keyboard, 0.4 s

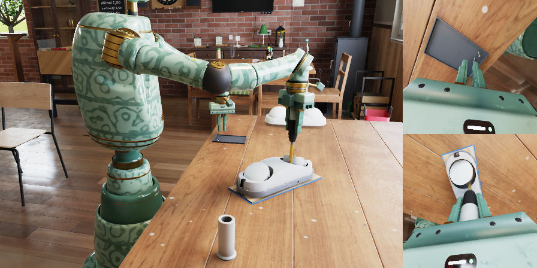R 294 349 1072, -2 100 -4, 52 -2 -86, 30. L 85 485 1506, 0 100 -4, -99 0 -12, 12. Base. Camera 542, -1 32 95, 100 2 0

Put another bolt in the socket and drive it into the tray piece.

R> a1 f22 s1 x30 L> a11 f25 w9 i1 e12
